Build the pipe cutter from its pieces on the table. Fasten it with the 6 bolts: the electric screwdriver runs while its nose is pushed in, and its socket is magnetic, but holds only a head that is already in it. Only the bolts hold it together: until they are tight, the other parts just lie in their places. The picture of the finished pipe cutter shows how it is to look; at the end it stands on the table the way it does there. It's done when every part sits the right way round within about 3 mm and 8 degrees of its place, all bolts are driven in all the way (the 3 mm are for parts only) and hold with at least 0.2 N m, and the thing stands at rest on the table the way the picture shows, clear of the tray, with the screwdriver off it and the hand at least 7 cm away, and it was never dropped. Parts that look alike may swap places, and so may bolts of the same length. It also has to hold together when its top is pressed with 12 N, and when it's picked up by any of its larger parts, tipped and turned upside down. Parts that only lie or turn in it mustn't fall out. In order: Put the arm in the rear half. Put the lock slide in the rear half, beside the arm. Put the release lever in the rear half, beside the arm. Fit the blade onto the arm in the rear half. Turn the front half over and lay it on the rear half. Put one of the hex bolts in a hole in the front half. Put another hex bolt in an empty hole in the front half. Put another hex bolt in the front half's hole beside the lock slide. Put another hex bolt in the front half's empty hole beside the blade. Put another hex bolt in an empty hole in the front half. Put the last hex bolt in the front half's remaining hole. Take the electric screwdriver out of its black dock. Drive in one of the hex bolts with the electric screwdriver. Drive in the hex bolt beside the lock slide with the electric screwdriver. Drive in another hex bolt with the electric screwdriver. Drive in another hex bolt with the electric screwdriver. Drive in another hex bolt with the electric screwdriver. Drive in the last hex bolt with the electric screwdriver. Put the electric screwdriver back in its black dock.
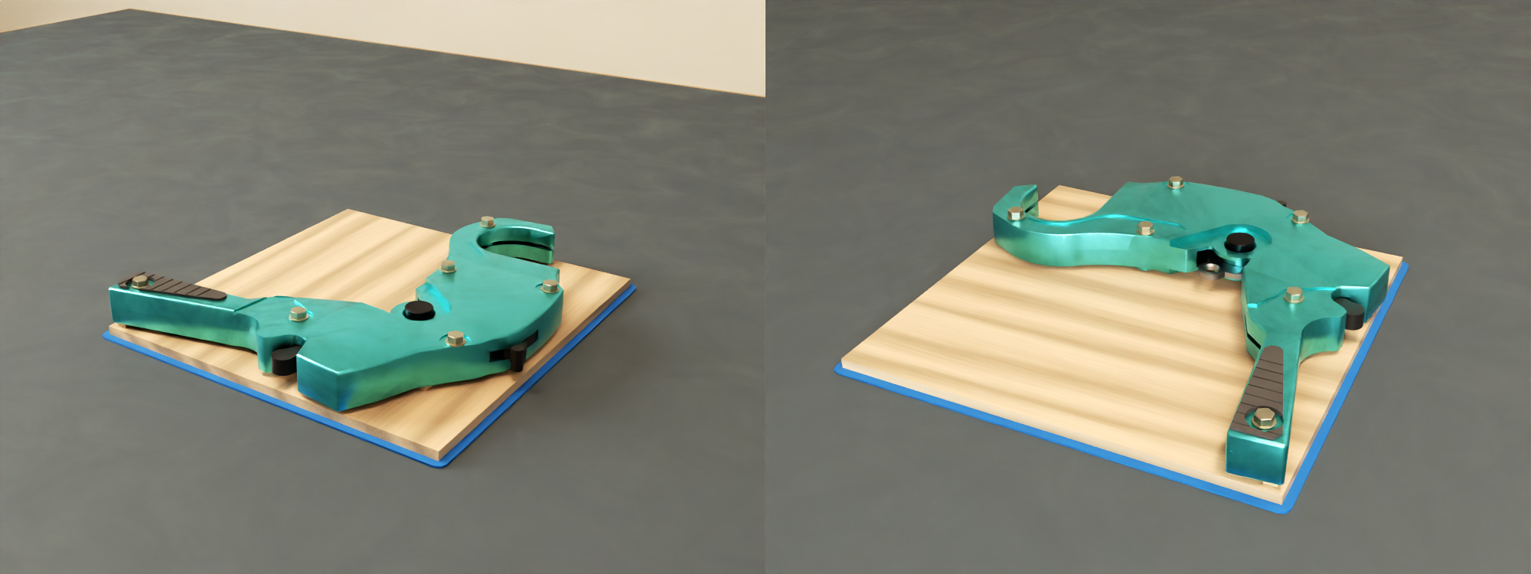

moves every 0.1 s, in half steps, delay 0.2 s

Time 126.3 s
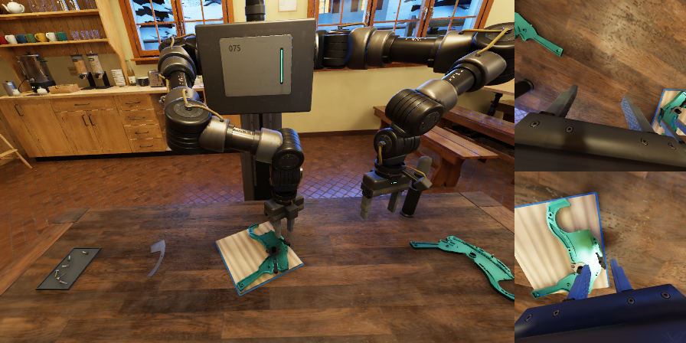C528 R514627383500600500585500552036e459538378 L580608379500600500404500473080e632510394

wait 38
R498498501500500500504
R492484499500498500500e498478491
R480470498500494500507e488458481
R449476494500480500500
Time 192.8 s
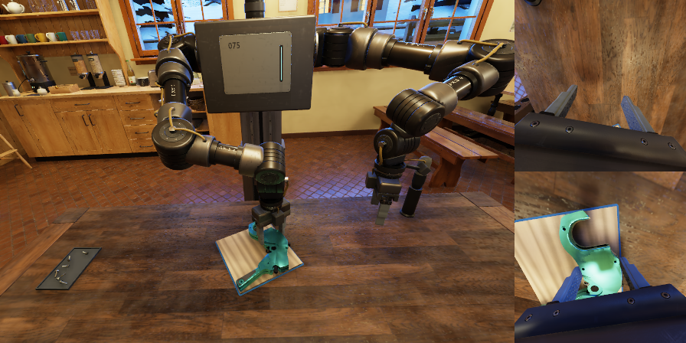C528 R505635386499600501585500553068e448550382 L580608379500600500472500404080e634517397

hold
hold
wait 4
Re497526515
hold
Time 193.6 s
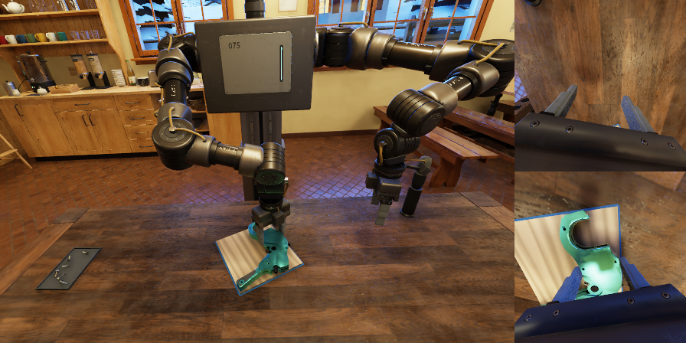C528 R505635386499600501584500554068e448550382 L580608379500600500472500404080e634517397

hold
hold
hold
hold
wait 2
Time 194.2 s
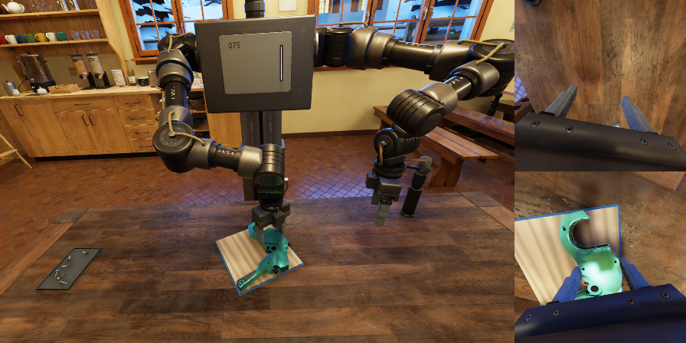C528 R505635386499600501584500554068e448553384 L580608379500600500472500404080e634517397

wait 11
R503502500502498499514
R503502500502498499507
hold
hold
R498500501500500500500
hold
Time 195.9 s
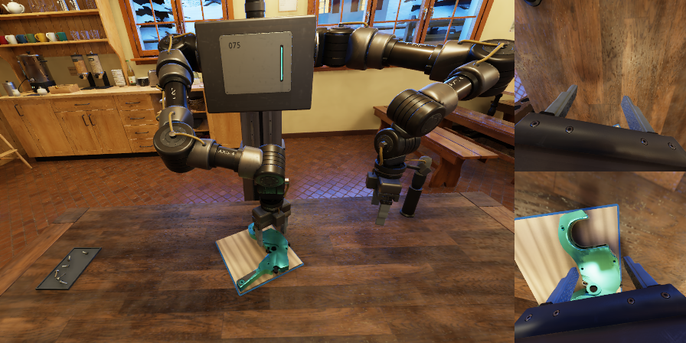C528 R505635386499600502584500554082e448553384 L580608379499600500472500404080e634517397

hold
hold
R500496500
R500486500
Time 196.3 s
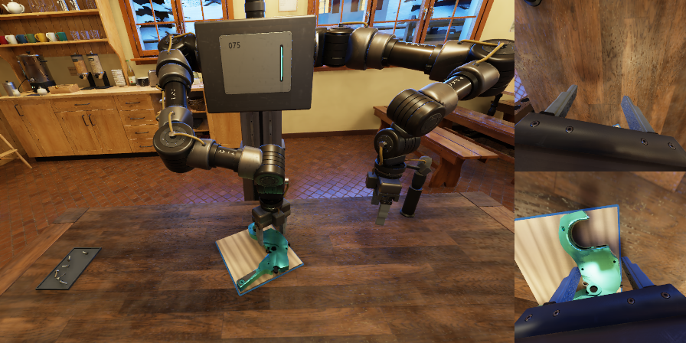C528 R505635386499600502584500554075e448553384 L580608379499600500472500404080e634517397

R500476500500500500513e500480487
R499470498e501468482
R500468497500500500520e502462480
R502472499
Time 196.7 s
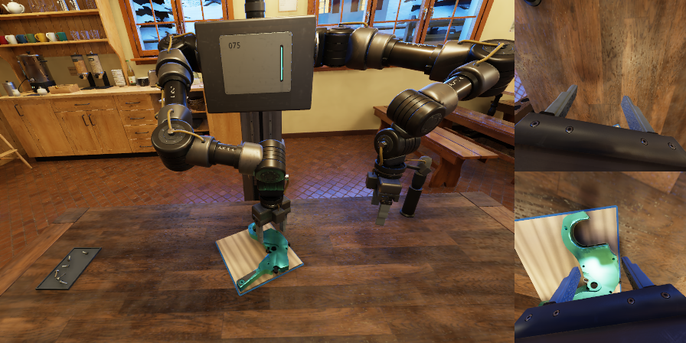C528 R505631386500600501584500554086e448549382 L580608379499600500472500404080e634517397

R500482500e503476488
R498490501
hold
hold
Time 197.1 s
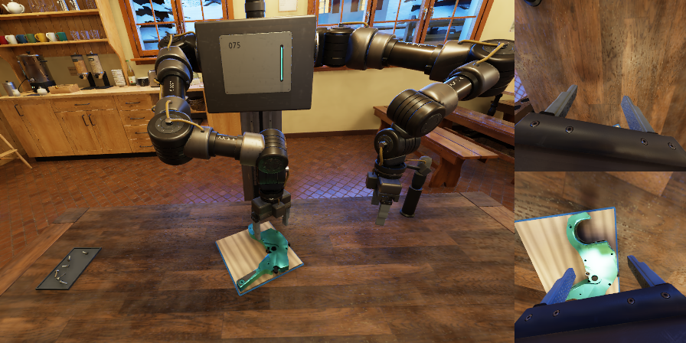C528 R505627385499600501584500554095e448544379 L580608379499600500472500404080e634517397

hold
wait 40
R490490500e491484492
R476480499500500500504e481466482
R444482493e455450475
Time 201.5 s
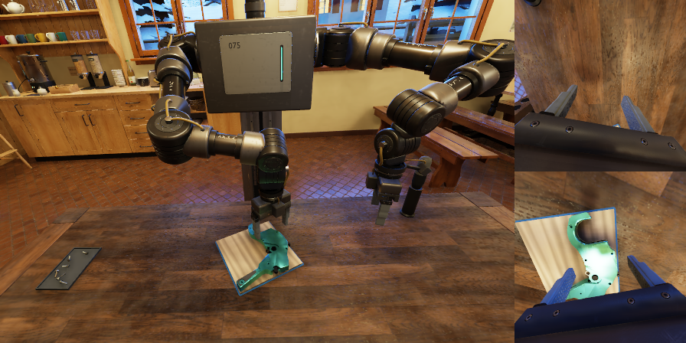C528 R504626385500600501584500554095e448543378 L580608379499600500472500404080e634517397

R413490490501500502500e429440472
R398496486504500502500e420436476
R396498488e415452486
R397498489503500500500
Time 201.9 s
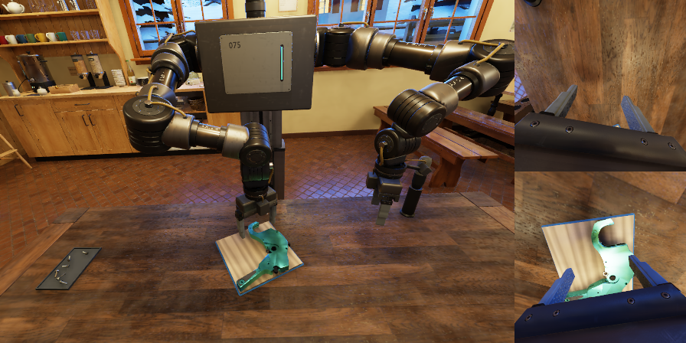C528 R489623383499600502584500554099e435531373 L580608379499600500472500404080e634517397

R394500492504500502500
R395500489
R393500487501500502504e405482519
R393498487501500502500
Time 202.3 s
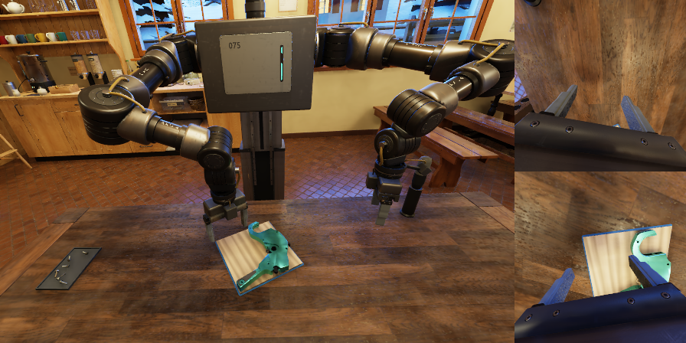C528 R466623381498600504584500554099e414527374 L580608379499600500472500404080e634517397

R395498489504500502503
R393500490
R393500490501500502500e414480537
R393498490501500502500 Le498494497
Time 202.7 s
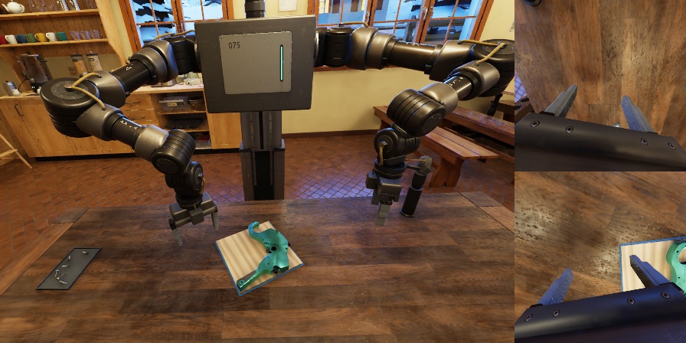C528 R444623378497600506584499554102e394524380 L580608379499600500472500404080e634517397

R394496492
R397498489501500502505
R396502491502500503503
R396498491
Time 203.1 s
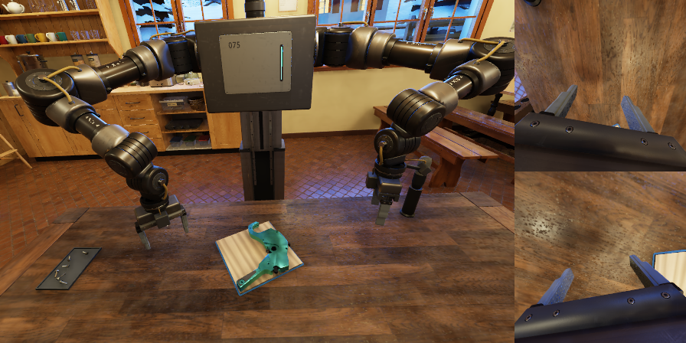C528 R421623375496600507584499554102e377519389 L580608379500600500472500404080e634516397

R393496487501500502500
R392496489502500503500e455480540
R394498492
R396500491501500502500
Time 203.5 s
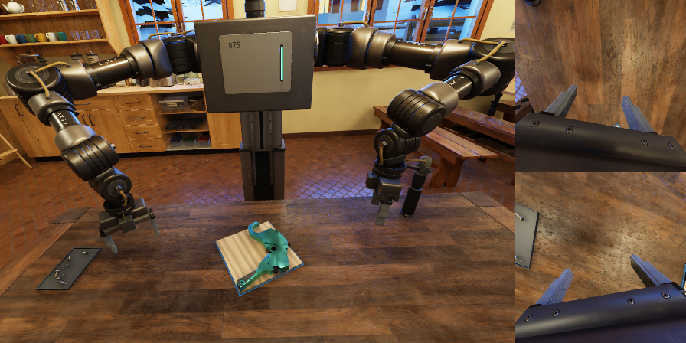C528 R401622373495600508584499555105e368517396 L580608379499600500472500404080e634516397

R395502489501502502504
R396502488501502502500e483490521
R398500486502500503500
R400498487
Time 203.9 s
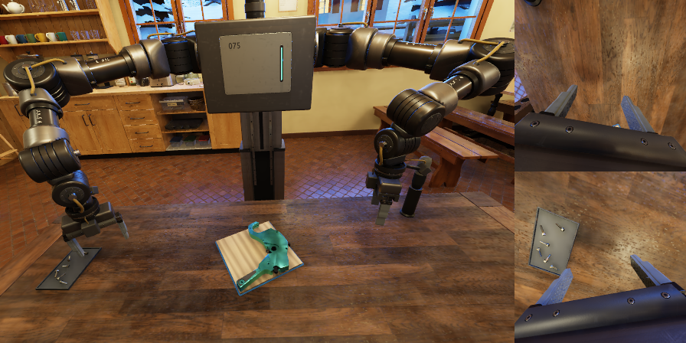C528 R376622370494599510584499554109e360514405 L580608379499600500472500404080e634516397

R406500487501500502500
R423498489
R444500493501500502500
R470500498
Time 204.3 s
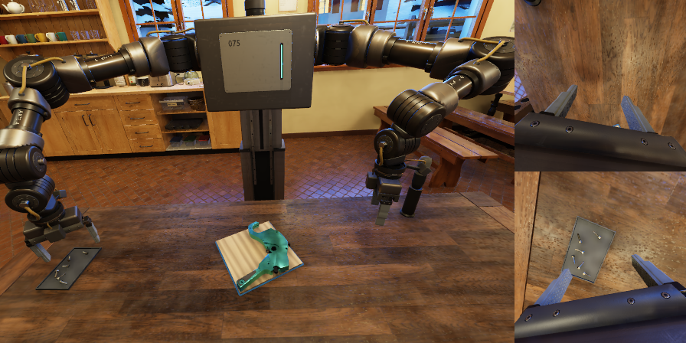C528 R357622367494599512584499554109e359514406 L580608379499600500472500404080e633516397

hold
R500498500
hold
hold
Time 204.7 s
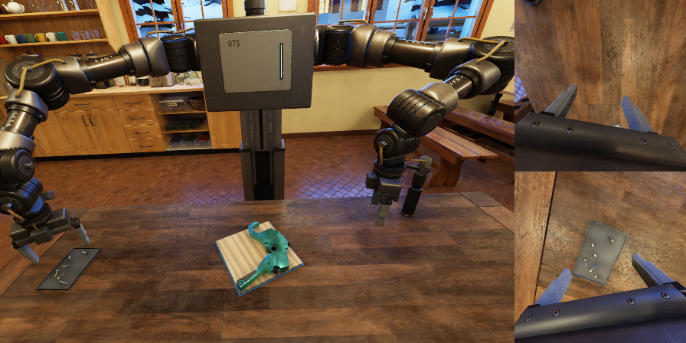C528 R353622367493599512584499554109e359514406 L580608379499600500472500404080e633516397

hold
hold
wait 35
R500502503501494504500
R500506510504484512500
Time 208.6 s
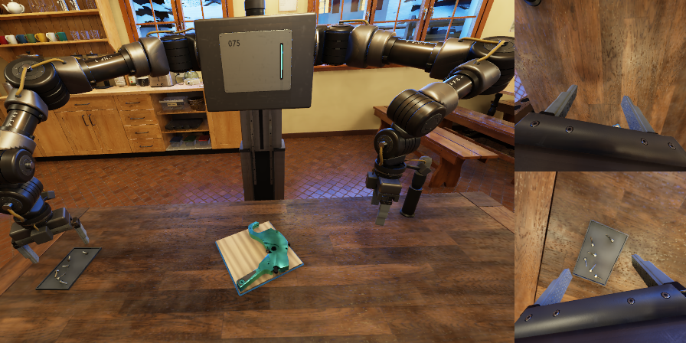C528 R353622367493599512584499554109e359514406 L580608379499600500472500404080e633516397

R504512518509470521500
R506516523514458530500e516518482
R504516530519452534500e522532480
R504514530523450535500
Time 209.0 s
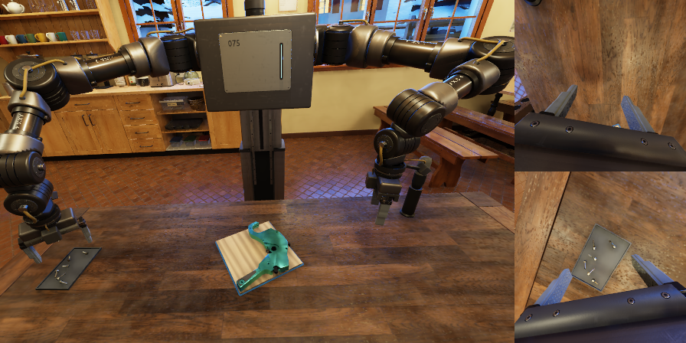C528 R353625370476596514571507570109e361516403 L580608379500600500472500404080e634516397

R504514530527452535500
R505516532531452536500
R504512528528460532486
R504510518522474521500
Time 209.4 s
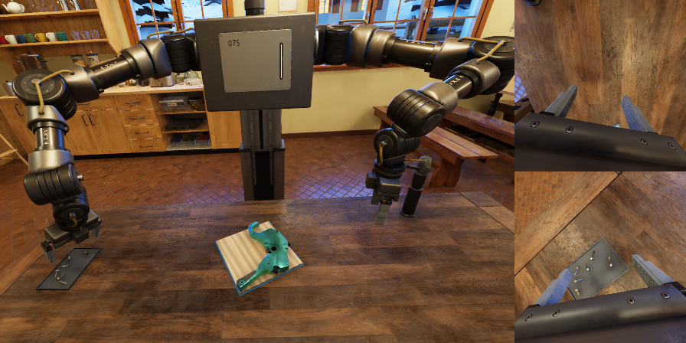C528 R354627376450585517543507590109e367521398 L580608379500600500472500404080e633516397

R503512510513488513466
R501514504505496506500
R498514501501498502471
R498514501
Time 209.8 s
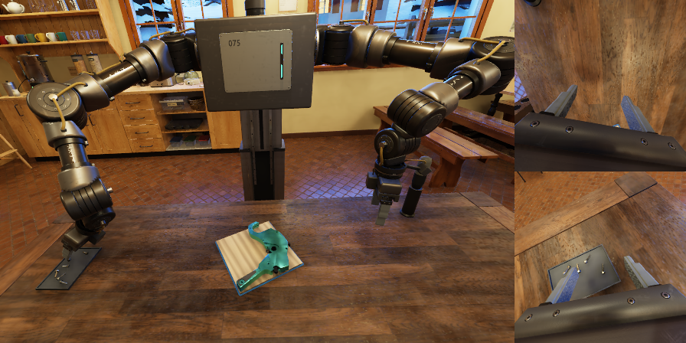C528 R354630379436574518526500596075e378528391 L580608379499600500472500404080e633516397

R500514500500500500474
R502514499
R500512500500500500486
R498508501
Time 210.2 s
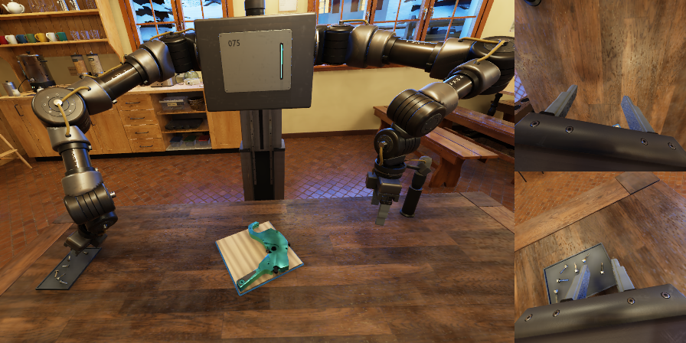C528 R354633379435574518526499597035e379531391 L580608379499600500472500404080e633516397

R498504501
hold
hold
hold
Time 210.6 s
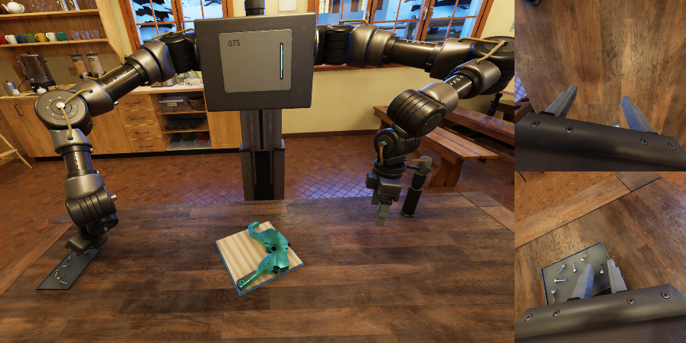C528 R354635379435574518526499597026e380532391 L580608379499600500472500404080e633516397

R500500500
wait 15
R500500500500502500497
R500502500500506500500
R502502499500506500490
R502502499500506500504
R503504500500508500500
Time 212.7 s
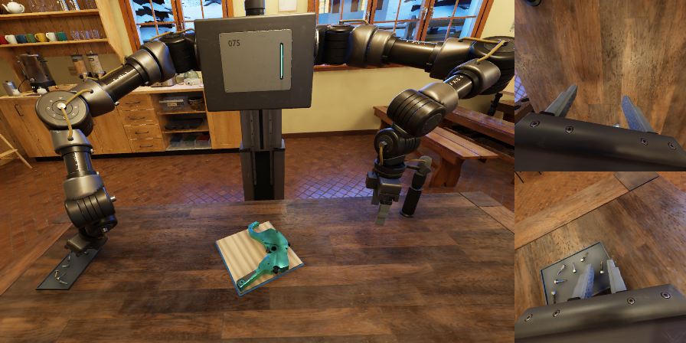C528 R354635379436574520529499596016e380532391 L580608379499600500472500404080e633516397

R501504502500508500500
R500504500500506500500
R497506500500504500497
R498510501
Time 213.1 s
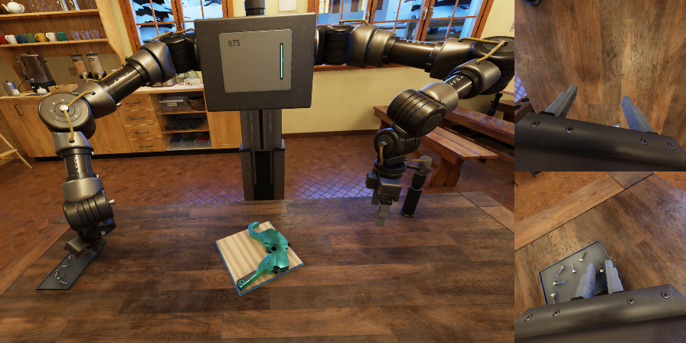C528 R354636379437574523534499594019e382534390 L580608379499600500472500404080e633516397

R498510501
R500508500
hold
R500502500
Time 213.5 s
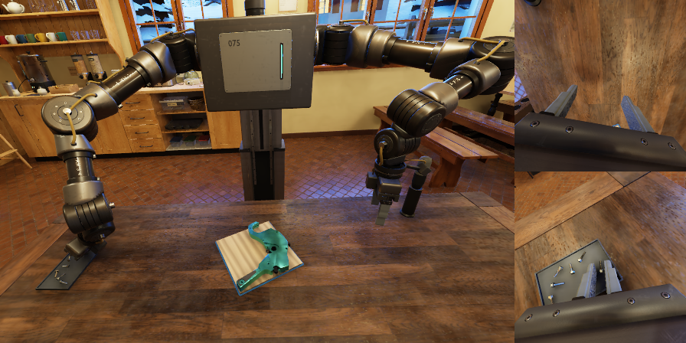C528 R354637379437574524534499594016e382535391 L580608379499600500472500404080e633516397

R500500500500500500484
hold
hold
hold
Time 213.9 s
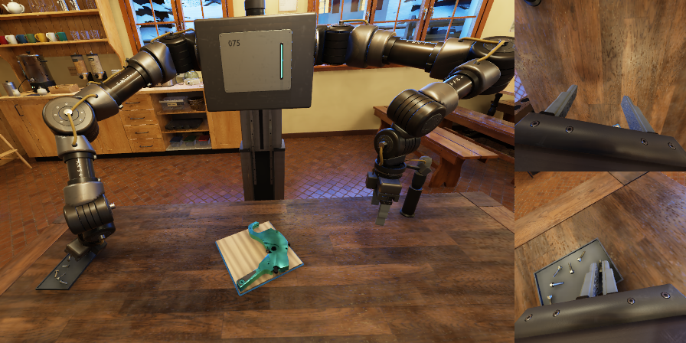C528 R354638379437574524534499594008e383535391 L580608379499600500472500404080e633516397

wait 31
R500492500
R500468500
R507448499499500498500
R526440500499500496500
R550450499498500491500
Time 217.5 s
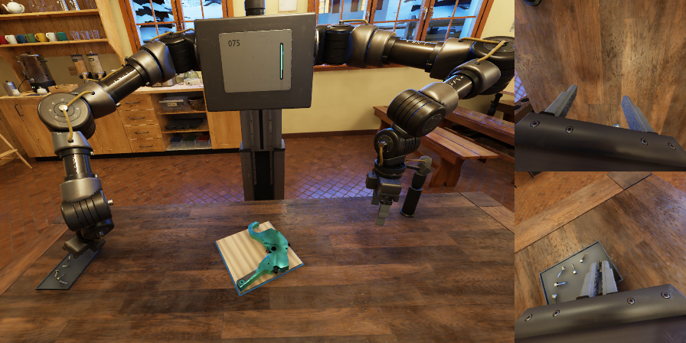C528 R355632379438575523534500594008e380531391 L580608379500600500472500404080e633516397

R580472495494500487500e508462481
R602492496495500484500
R610498495496498482500e531480471
R609500496495498481500e535478470
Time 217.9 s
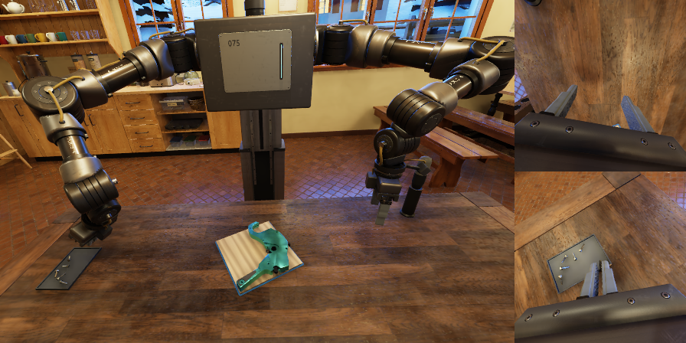C528 R370625378444581520534500594008e380523388 L580608379500600500472500404080e633516397

R607500494492498481500
R609500496492500481500
R609502496495498481500
R610502495495498481500e537500479
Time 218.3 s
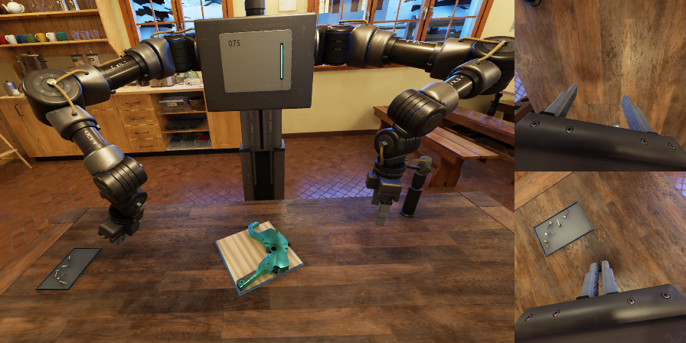C528 R393625378456588515532500595008e386521383 L580608379499600500472500404080e633516397

R607502494494498482500
R607498494492498481500
R607498494492498481500
R606498493492498481500
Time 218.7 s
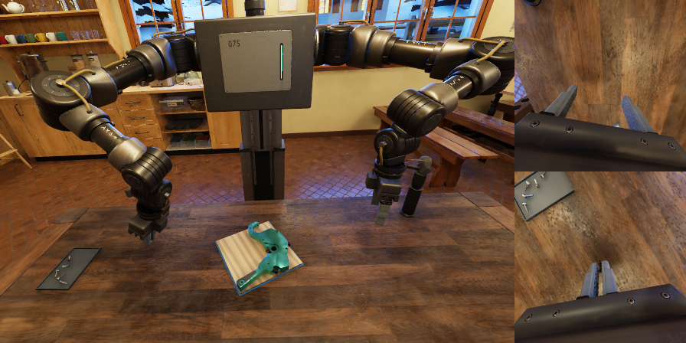C528 R417625377468594510531500595008e394521379 L580608379499600500472500404080e633516397

R607498494492498481500
R607496494494498482500e546504484
R606498493494498482500
R608500491492498481500
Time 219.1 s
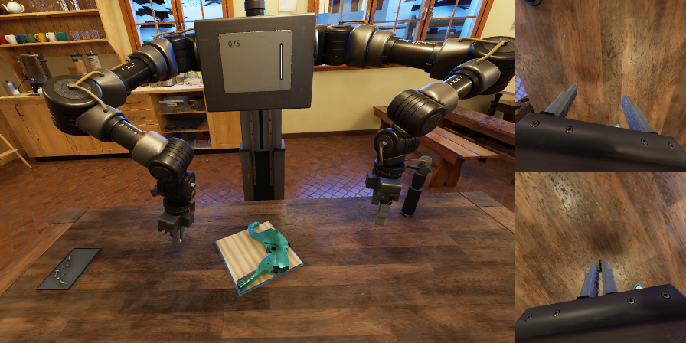C528 R439625376481598505529501596008e403523376 L580608379500600500472500404080e633516397

R609502493492498481500
R607498494492498481500e550510489
R607496494492498481500
R606494495492498481500
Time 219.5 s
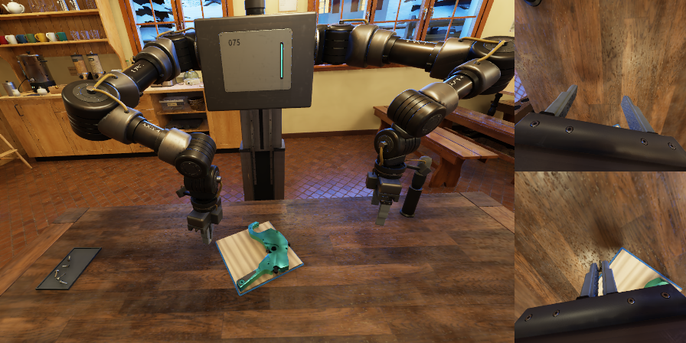C528 R463625375494600500528502596008e414526374 L580608379500600500472500404080e633516397

R607494497494498482500
R609494496492498481500
R609496496491498482500
R610494495491498482500
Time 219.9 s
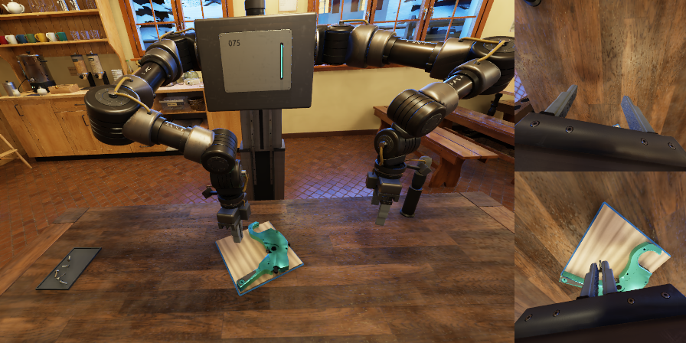C528 R486624374508600495527503596008e425529373 L580608379499600500472500404080e633516397

R610494495492498481500
R602498494492498483500
R576508493494498487500
R553518496495500491500
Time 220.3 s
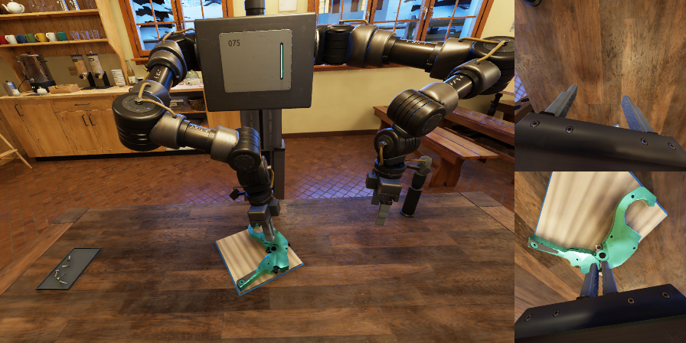C528 R509623373521597490526505596008e438533374 L580608379499600500472500404080e633516397

R524528499
R506530501499500498500
R498518501
hold
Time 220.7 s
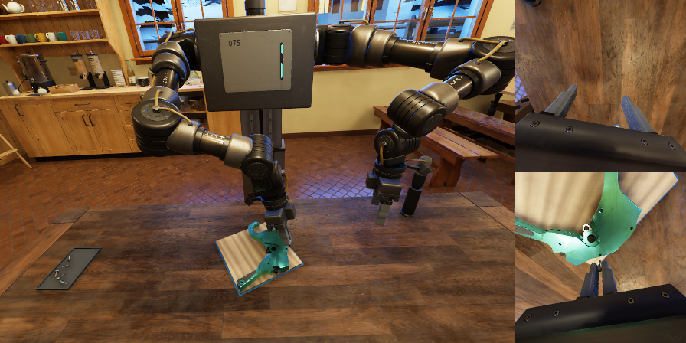C528 R516627373525596488526505596008e442537376 L580608379499600500472500404080e633516397

hold
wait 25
R500502500
R500504500
R500504500
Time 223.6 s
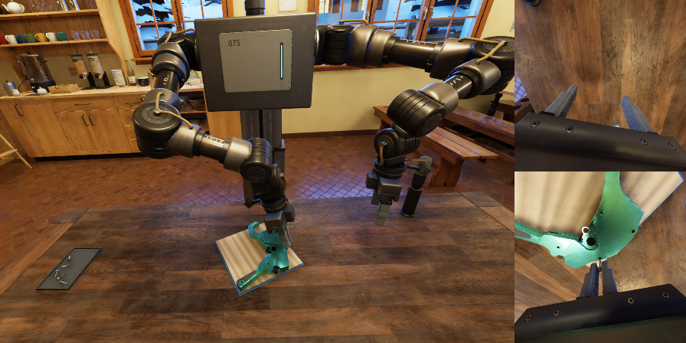C528 R516629373525596488526506596008e442539376 L580608379499600500472500404080e633516397

R500504500
R500504500
R497504500
hold
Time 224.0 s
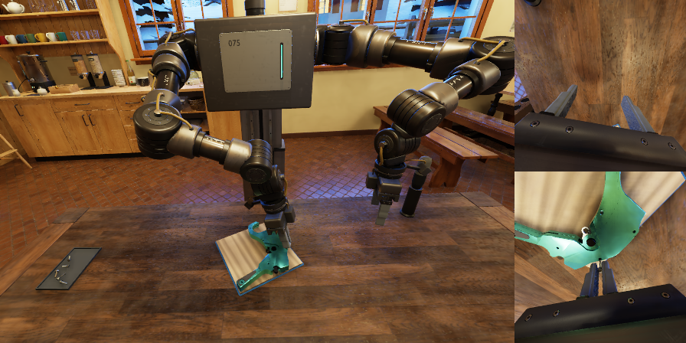C528 R516630373525596488526505596008e442540377 L580608379499600500472500404080e633516397

R499502498
R500502500
R502502499
R502502499
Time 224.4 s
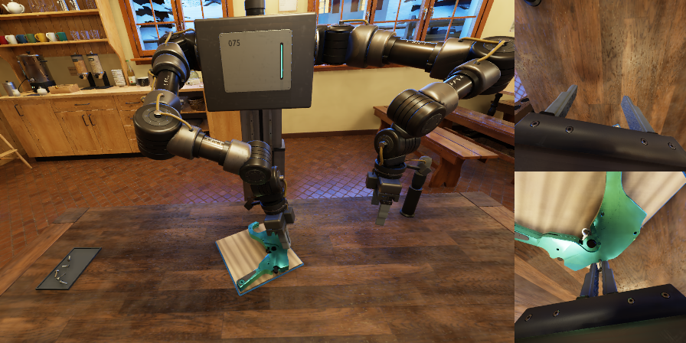C528 R516630373525596488526505596008e442540377 L580608379499600500472500404080e633516397

hold
R500502500496500488500
R498502501492500473500e434518506
R498502501492500463500
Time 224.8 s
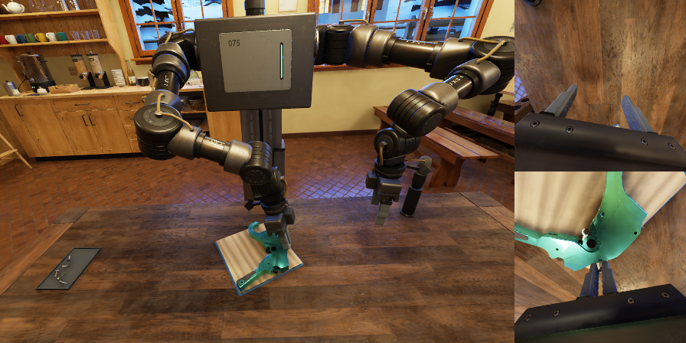C528 R516631373525596488526506596008e440541377 L580608379499600500472500404080e633516397

R498502501490500462500
R498500501492500463500
R498500501490500465500
R498500501493500475500
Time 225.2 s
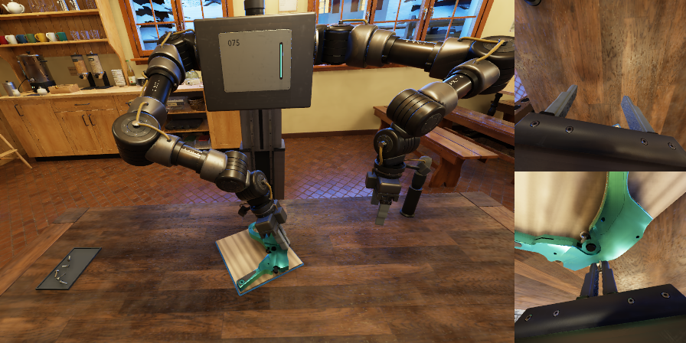C528 R515631373549585482527505596008e421548381 L580608379500600500472500404080e633516397

R498500501496500488500
hold
R500502500
hold
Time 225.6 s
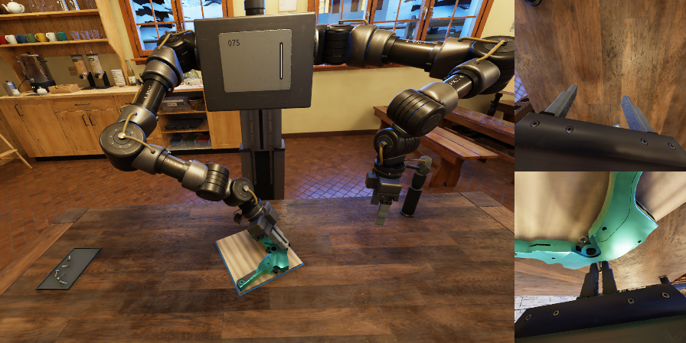C528 R515631373561576479528505596008e414552385 L580608379500600500472500404080e634516397

hold
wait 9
R500500500500500500515
R500500500500500500505
hold
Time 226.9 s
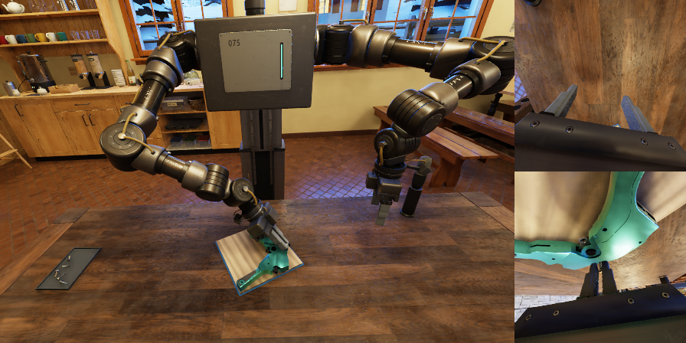C528 R515631373561577479528505596008e414552385 L580608379499600500472500404080e633516397

hold
hold
hold
hold
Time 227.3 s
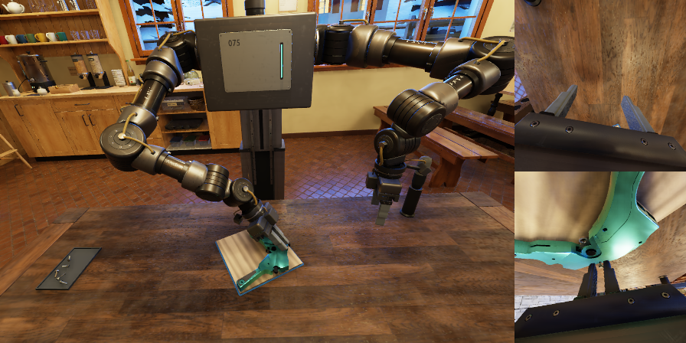C528 R515631373561577479528505596013e414552385 L580608379499600500472500404080e633516397

hold
R498498501
R492490503
R487480506500500500504
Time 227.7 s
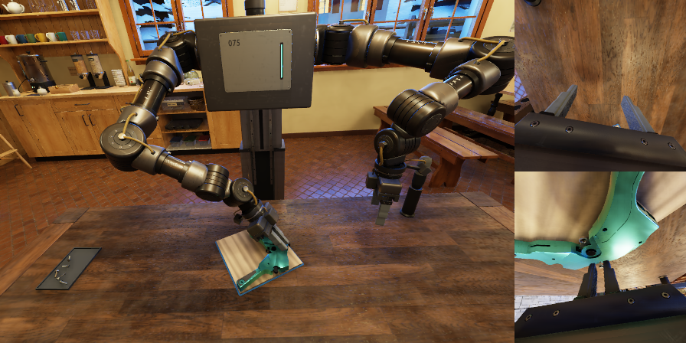C528 R515631373561577479528505596013e414552385 L580608379499600500472500404080e633516397

R487468506
R489458506500500500504e484470487
R491458505
R492466503
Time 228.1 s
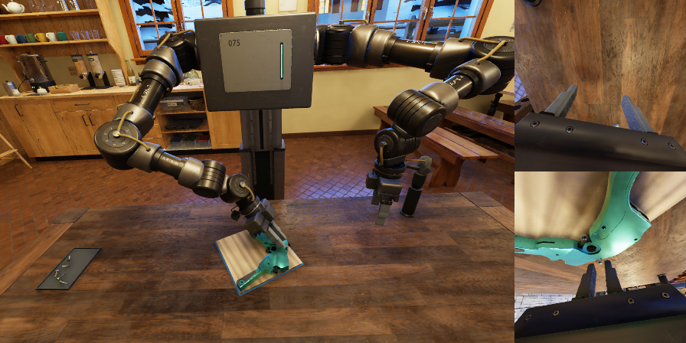C528 R513626374561576479528505596019e410548384 L580608379499600500472500404080e633516397

R496480501
hold
hold
hold
